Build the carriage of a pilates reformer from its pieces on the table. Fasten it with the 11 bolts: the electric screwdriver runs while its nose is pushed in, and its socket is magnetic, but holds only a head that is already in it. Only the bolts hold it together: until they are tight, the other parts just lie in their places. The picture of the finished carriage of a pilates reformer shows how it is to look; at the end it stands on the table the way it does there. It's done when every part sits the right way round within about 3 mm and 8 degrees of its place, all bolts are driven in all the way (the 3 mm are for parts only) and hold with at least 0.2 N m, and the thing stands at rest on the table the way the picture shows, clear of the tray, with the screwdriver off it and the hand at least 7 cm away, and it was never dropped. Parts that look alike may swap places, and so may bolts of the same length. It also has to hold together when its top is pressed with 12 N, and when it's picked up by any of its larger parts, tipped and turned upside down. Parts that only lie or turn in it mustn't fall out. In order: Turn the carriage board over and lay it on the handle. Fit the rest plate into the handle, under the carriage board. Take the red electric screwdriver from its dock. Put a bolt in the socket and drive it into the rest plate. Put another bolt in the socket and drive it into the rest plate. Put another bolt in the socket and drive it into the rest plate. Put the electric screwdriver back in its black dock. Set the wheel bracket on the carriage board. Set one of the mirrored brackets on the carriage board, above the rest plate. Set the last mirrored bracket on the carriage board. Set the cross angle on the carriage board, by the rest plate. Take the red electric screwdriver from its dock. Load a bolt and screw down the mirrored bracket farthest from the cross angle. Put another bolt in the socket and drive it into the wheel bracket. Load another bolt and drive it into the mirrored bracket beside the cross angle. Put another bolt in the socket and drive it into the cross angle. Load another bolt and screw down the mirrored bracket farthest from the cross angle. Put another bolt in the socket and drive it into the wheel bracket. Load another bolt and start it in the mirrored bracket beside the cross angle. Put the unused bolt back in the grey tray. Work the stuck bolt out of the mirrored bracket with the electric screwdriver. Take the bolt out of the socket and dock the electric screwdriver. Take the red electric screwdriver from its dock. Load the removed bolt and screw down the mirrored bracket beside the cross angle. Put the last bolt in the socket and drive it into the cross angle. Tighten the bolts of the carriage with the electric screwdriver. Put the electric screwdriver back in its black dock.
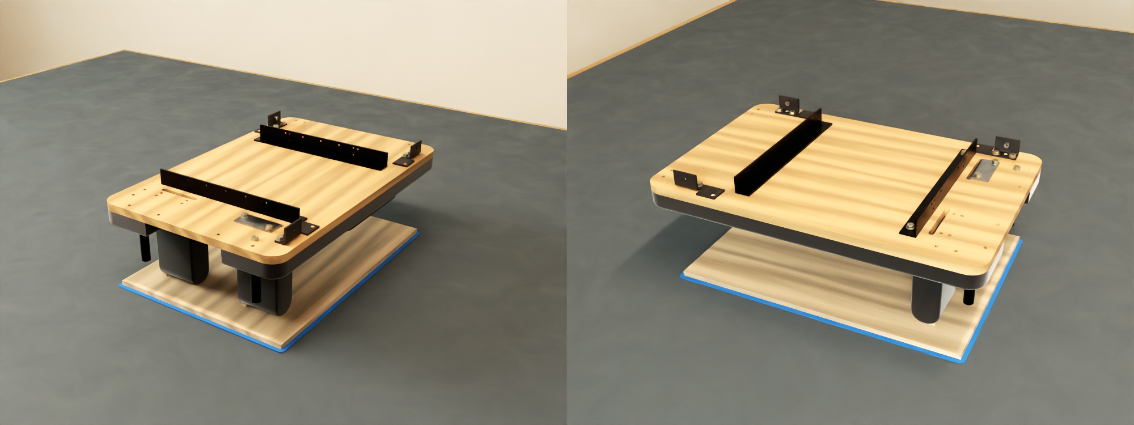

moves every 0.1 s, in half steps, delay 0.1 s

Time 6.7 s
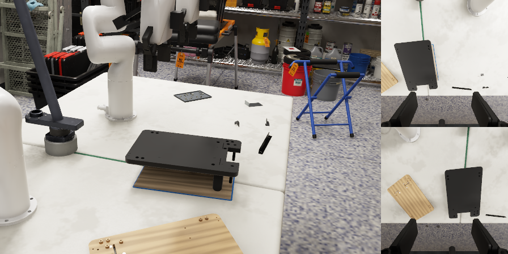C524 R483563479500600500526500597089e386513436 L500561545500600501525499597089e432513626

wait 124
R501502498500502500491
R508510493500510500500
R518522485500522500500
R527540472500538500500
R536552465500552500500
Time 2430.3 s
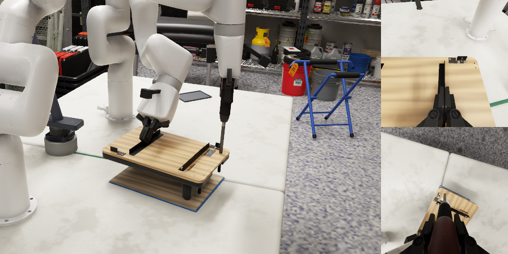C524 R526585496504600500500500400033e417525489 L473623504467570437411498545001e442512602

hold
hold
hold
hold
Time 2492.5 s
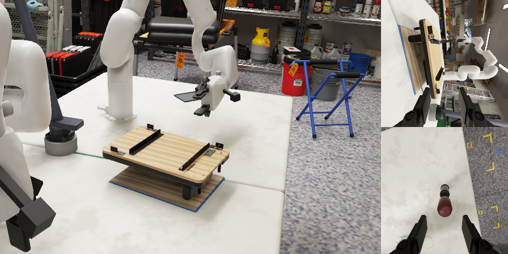C524 R444586341504600499449501414061e401512439 L511613550456517412482402490050e471519608

L501492498510518462500
L501494498508516461500
L503492499505516459500
L501492498502516460500
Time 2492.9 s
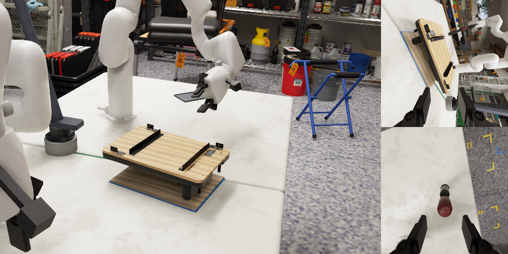C524 R444586341504600499449501414061e401512439 L512611550453538420451414488050e462516608

L501492498499516461500
L502492497495516460500
L504492498490516462500
L502494497489516464500
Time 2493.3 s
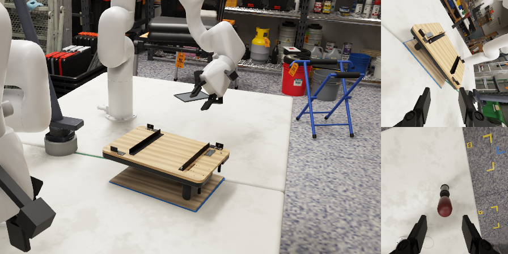C524 R444586341504600499449501414061e401512439 L512609549456548424430429496050e456514608

L501492498484516463500
L502490497480516466500
L501492498478516469500
L504490498476516470500
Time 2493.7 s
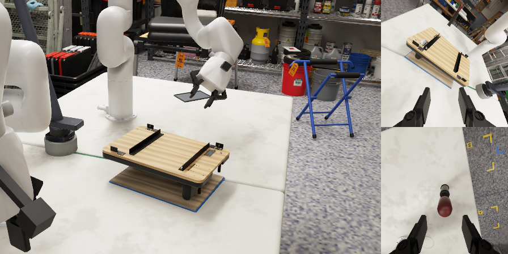C524 R444586341504600499449501414061e401512439 L513608549460549423414450513050e453513609

L501490498472516473500
L502490497468516475500
L502490497467516477500
L501488498467516481500
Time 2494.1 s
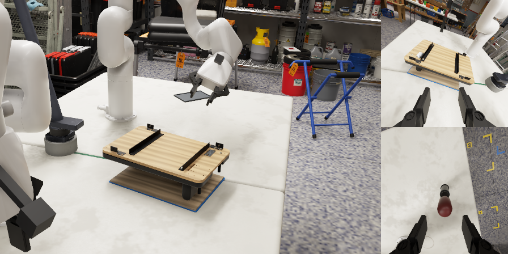C524 R444586341504600499449501414061e401512439 L513605548460541418409473531050e456513609

L500488500465516485500
L503490499466514487500
L501492498470512492500
L499494497477510496500
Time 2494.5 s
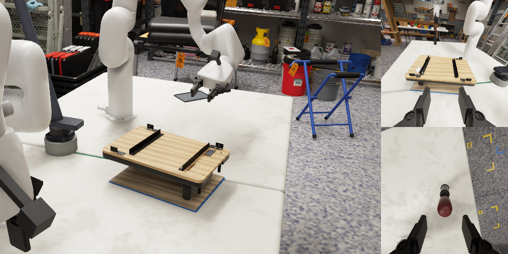C524 R444586341504600499449501414061e401512439 L513603548455526415411493545050e464516609

L499496497483508497500
hold
hold
hold
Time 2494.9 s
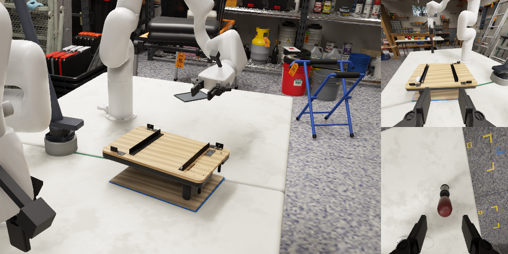C524 R444586341504600499449501414061e401512439 L513602547451519415413500550050e467517609

hold
hold
hold
hold
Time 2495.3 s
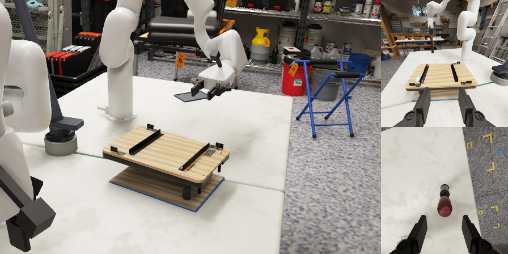C524 R444586341504600499449501414061e401512439 L513603547451519415413499550050e467517608

hold
hold
hold
hold
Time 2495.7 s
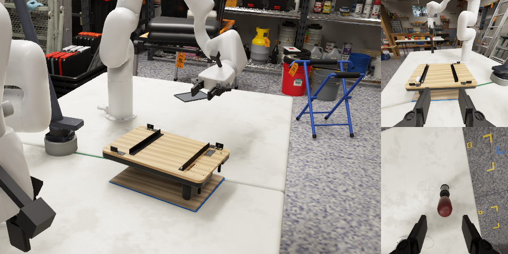C524 R444586341504600499449501414061e401512439 L513603547451519415413499550050e467517608

done
